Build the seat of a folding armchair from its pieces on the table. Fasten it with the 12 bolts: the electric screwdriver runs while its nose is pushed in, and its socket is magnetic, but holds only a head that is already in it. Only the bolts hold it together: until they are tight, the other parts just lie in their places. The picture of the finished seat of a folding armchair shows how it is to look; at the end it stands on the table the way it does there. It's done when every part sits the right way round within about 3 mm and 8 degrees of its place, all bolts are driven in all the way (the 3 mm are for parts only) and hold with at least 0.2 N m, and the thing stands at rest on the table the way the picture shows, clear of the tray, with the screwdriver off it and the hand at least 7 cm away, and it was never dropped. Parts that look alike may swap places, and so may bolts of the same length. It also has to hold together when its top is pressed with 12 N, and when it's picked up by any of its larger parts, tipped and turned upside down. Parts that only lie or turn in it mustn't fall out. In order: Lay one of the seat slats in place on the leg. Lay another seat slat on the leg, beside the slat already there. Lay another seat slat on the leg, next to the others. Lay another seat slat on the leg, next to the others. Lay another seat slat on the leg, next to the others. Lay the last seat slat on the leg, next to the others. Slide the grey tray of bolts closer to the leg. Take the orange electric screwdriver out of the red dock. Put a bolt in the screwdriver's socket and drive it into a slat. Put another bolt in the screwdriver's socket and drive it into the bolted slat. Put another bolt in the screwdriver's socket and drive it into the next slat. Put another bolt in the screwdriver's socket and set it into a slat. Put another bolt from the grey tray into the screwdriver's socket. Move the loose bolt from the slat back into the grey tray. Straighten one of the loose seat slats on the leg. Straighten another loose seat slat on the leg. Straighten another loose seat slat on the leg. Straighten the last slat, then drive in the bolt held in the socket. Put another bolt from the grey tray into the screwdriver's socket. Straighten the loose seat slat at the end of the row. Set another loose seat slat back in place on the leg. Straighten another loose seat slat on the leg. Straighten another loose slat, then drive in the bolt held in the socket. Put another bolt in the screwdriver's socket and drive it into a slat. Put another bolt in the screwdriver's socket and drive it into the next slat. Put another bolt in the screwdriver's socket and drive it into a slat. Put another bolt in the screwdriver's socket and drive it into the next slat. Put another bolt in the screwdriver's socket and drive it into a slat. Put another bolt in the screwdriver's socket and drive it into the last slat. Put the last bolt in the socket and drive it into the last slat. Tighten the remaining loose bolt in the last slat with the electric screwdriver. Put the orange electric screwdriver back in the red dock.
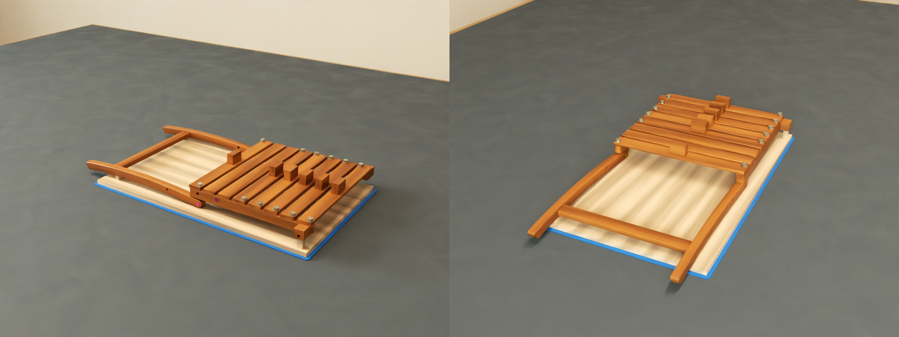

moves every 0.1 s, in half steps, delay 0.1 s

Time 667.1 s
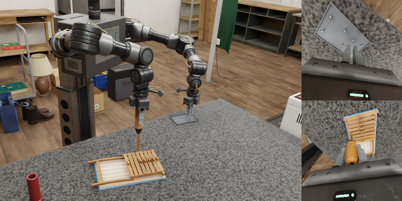C527 R495654514498600499531499405031e447559491 L569698616499600500562500578009e558607671

hold
hold
hold
hold
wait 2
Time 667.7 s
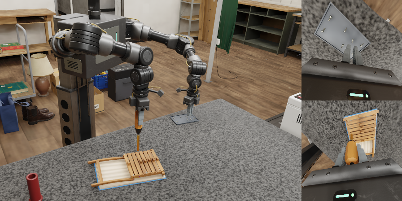C527 R495654514498600499531499405031e447559491 L569698616499600500562500578009e558607671

hold
hold
hold
hold
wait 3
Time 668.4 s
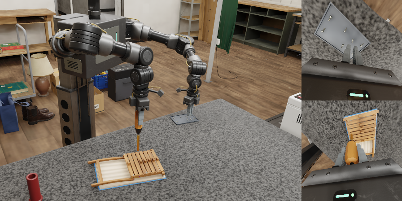C527 R495654514498600499531499405031e447559491 L569698616499600500562500578009e558607671

R496498504 L498504502
R491500509 L496512504
R489502513 L494518503
R489504513 L494520501
R491506509 L496520502
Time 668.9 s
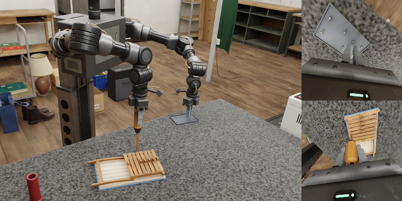C527 R493654516498600498531499405031e447559490 L568701617499600500562500578009e557609671

R493506505 L498516500
R498504502 L498508500
R500500498
R502498498
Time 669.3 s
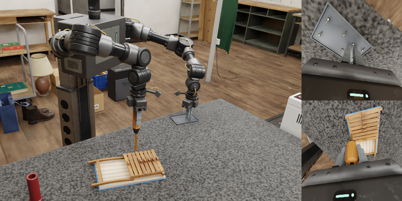C527 R492656517498600499531499405031e447560490 L567703616499600500562500578009e557610671

hold
R502498502
R500498504 L500500500
hold
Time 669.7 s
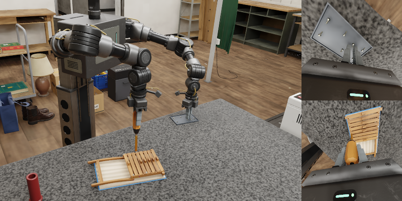C527 R493656517498600499531500405031e447560490 L567703617500600500562500578009e557610671

R496498502
R496498500
R498498498
R500498498
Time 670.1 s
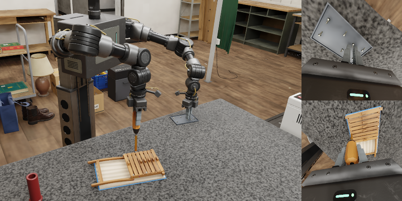C527 R492656517498600498531499405031e447560490 L567703617499600500562500578009e557610671

R502498498
R504498500
R502500502
R500500504
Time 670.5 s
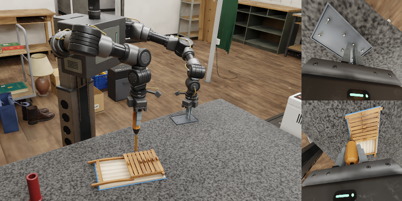C527 R493656517497600499531500405031e447560490 L567703617499600500562500578009e557610671

R498498504
R498496502
hold
R498498498
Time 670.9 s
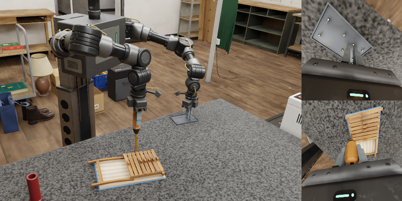C527 R492656517498600498531499405031e447560490 L567703617499600500562500578009e557610671

R500498496
hold
R502498500
R502498504
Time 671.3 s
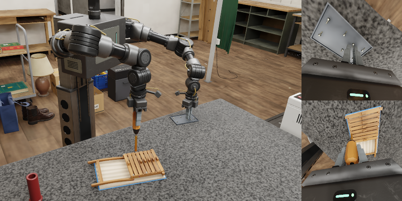C527 R492656516497600499531500405031e447560490 L567703617499600500562500578009e557610671

R500498504
R498498504
hold
R498498500
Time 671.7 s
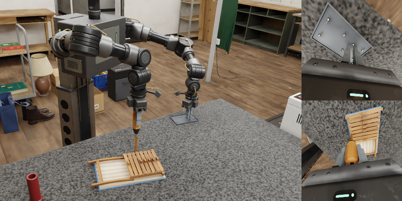C527 R492656517498600498531499405031e447560490 L567703617499600500562500578009e557610671

hold
R500500498
hold
R500498500
hold
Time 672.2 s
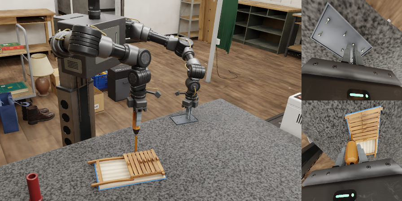C527 R492656517498600499531499405031e447561490 L567703617499600500562500578009e557610671

hold
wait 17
L500500500500498500497
R498500500
R496502498
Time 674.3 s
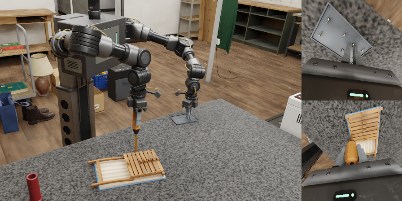C527 R492656517498600498531499405031e447561490 L567703617499600500562500579007e557610671

R498504498
R500500498 L500500500500500500497
R502498498
R502498500
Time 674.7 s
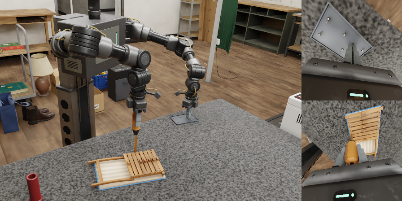C527 R492657516497600499531500405031e447561490 L567703616499600500561500579002e557610671

R500498502 L500500502498500500505
hold
R498498502
R498498502
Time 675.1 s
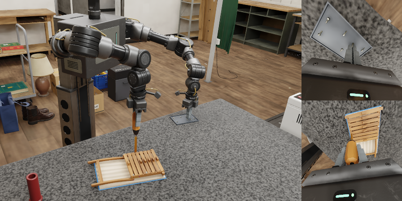C527 R492657517498600499531499405031e447561490 L568703617500600499561501579002e557610671

R498498500
hold
R500500498
R502500500
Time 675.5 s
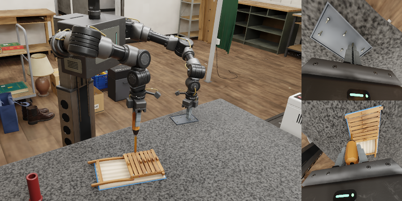C527 R492657516498600499531500405031e446561490 L567703617500600499561501579002e557610671

hold
R504498504
R500498504
hold
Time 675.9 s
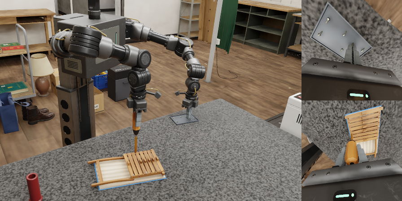C527 R492657517498600498531499405031e447561490 L567703617500600499561501579002e557610671

R494500499
R494500497
R496500498
R500500498
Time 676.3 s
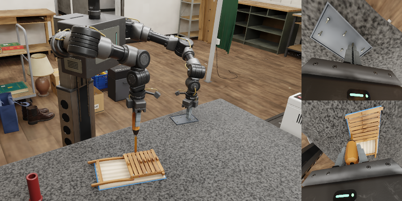C527 R492657517499600499531499405031e446562489 L567703617500600499561501579002e557610671

hold
hold
hold
hold
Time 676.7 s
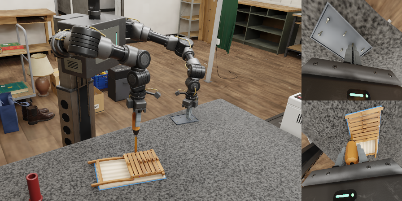C527 R492657517498600499531500405031e446562489 L567703617500600499561501579002e557610671

hold
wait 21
R500506500 L500488500e502486496
R502510500 L500474500500502500500
L496460498502508500500e508462497
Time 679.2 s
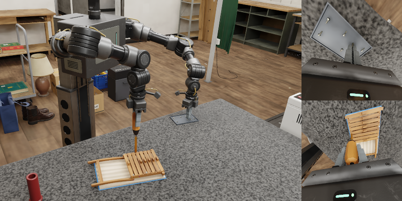C527 R492658517498600499531500405031e447562489 L567702617500600499562501579002e558608671

R502508500 L492458495504518502500e509454491
R500506500e506500505 L487466489506538505500
R498508500 L483478484507556507500
R496508498 L480490482509566507500e493464449
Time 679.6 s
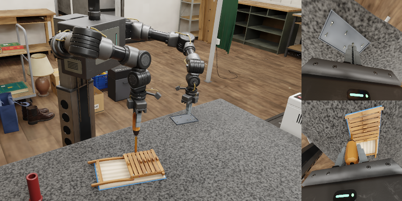C527 R492658517498600498531499405031e447561490 L566695615498600502575500566002e558600667

R498508496 L478496482510572505500
L480492482512574503500
R500504498 L480490482512574503500e484474442
R500506500 L482490482512572501500
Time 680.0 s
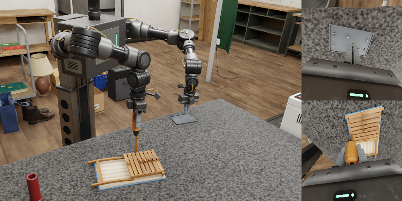C527 R492658517498600499531500405031e447562490 L561693612498599510598500522002e556595656

R498508502 L484492480512572499500
L484494480512574497500
R498506498 L486490478512574497500
L488488479511572495500e480472456
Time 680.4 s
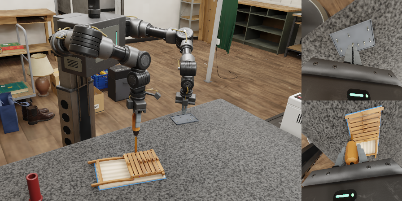C527 R492659517498600498532499405031e447561490 L558692609504598517598500478002e554592648

L488488481511572495500
L488490481511572493500
R500506498 L486492477509574493500
R500508500 L486496475507574491500
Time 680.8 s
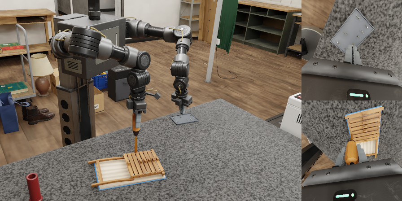C527 R492658517498600499531499405031e447562490 L556689604519596519570500428002e549586638

L487494473505572490500
L487490473503572488500
L485490470503574488500
L483490470501574488500e500490500
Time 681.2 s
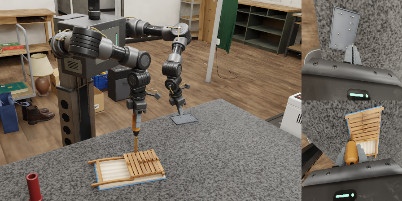C527 R492659517498600499531499405031e447562490 L553688599533594508525500403002e547582634

L481490472501572490500e509502515
L481488472499572490500
L481490472497574490500
L479486468495574487500e519496532
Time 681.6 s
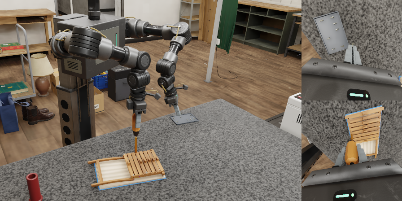C527 R492659517498600499531499405031e447562490 L549686593540591490475500403002e548581637

L475490467493572487500
R500508498 L472490463489572487500e527518553
L470494461485572486500e533536572
L466494454479570486500
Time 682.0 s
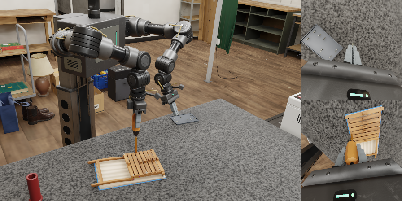C527 R492659517498600499532499405031e447562490 L545684587538587469436500424002e551582643

L465492450473568485500
L457496445465566484500
R498506498 L451492443459564486500
L444492440453560489500e507610589
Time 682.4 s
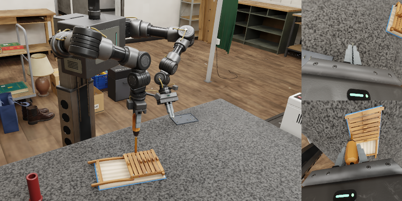C527 R492659517498600499531500405031e447562490 L537683577525576440408500461002e557592658

L442492440448556493500
L442492438444552496500
R498508498 L440490438441552502500
L442492442445548507500
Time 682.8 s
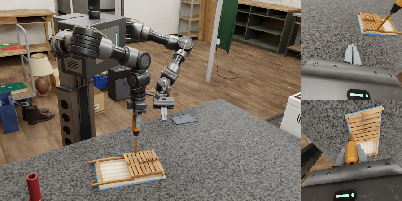C527 R492659517498600499531499405031e447562490 L524681564497547412400500504002e555617671

R498508498 L446494452451542507500
L459496466465532507500
L472498479477522506500
R498506498500502502500 L487498489
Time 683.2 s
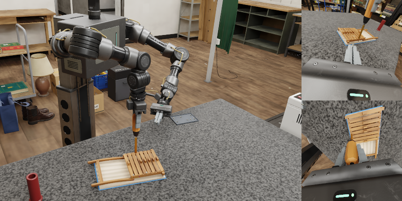C527 R492659517498600499532500405031e447562489 L515679555471519406404501530002e550628667

L494500495
L498500498500502502500
hold
L500502500
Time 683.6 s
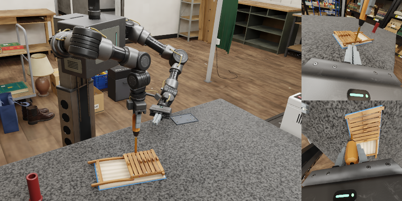C527 R492659517498600499531500405031e447562489 L514679554468516407405500533002e550629666

hold
hold
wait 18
R498496498
R500474498
